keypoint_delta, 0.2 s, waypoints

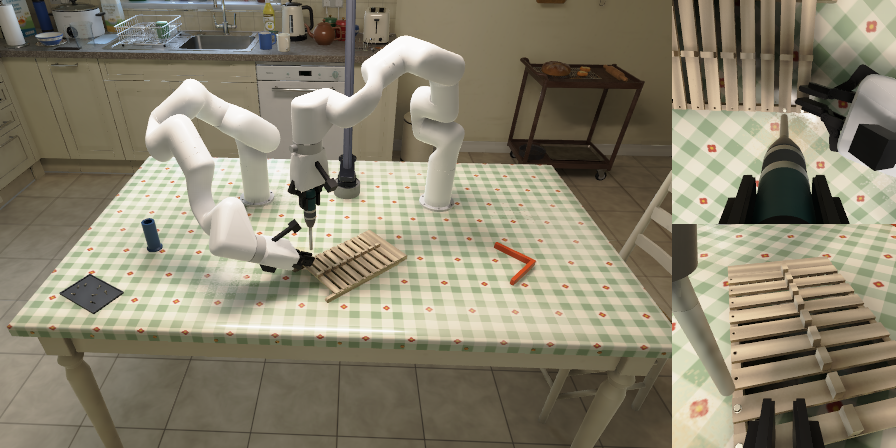R -86 834 1035, 78 51 38, 44 0 -90, 11. L -69 662 1084, 1 100 0, -76 0 -64, 34. Camera 891, 0 57 82, 100 -1 0

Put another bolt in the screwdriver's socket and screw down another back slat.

R498494499500500500500500500 L500498500525501521473501477
